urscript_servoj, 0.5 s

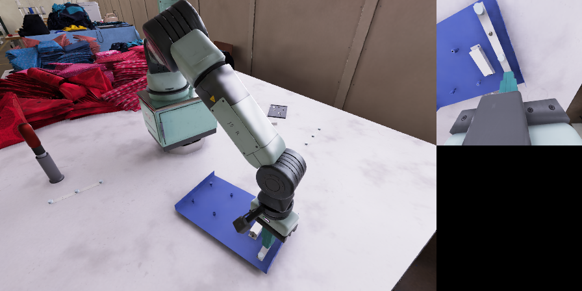R joints 17 69 27 74 -36 46 -78, 587 -54 55, 0 0 -100, 99 14 0, 0. Camera 772 -308 553, -69 44 -58, 56 83 -3
servoj([0.3018, 1.1959, 0.4635, 1.2925, -0.6200, 0.7988, -1.3698])
rq_move(255)

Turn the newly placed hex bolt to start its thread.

servoj([0.2994, 1.2069, 0.4597, 1.2873, -0.6224, 0.7918, -1.3691])
rq_move(254)
